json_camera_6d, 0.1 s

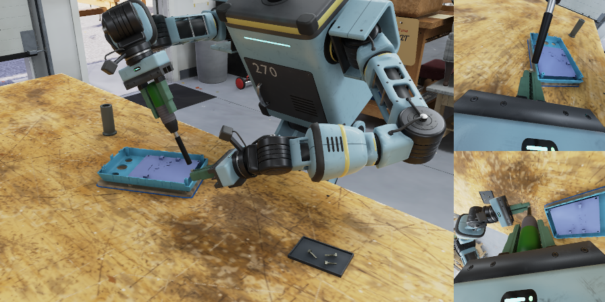R -143 -93 1009, 39 89 23, -82 22 54, 34. L -70 56 1043, -82 22 54, 42 -40 81, 3. Base. Camera 597, -1 -90 -44
{"right": {"position": [-0.143, -0.093, 1.009], "rotation": [-0.426, 0.401, -0.811, -0.815, 0.219, 0.536], "gripper": 0.034}, "left": {"position": [-0.070, 0.056, 1.043], "rotation": [-0.392, -0.889, -0.237, 0.425, -0.403, 0.811], "gripper": 0.003}, "base": [0.000, 0.000, 0.000]}

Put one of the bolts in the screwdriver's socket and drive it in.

{"right": {"position": [-0.139, -0.083, 1.010], "rotation": [-0.426, 0.399, -0.812, -0.815, 0.219, 0.536], "gripper": 0.024}, "left": {"position": [-0.070, 0.056, 1.043], "rotation": [-0.392, -0.889, -0.237, 0.425, -0.403, 0.811], "gripper": 0.000}, "base": [0.000, 0.000, 0.000]}
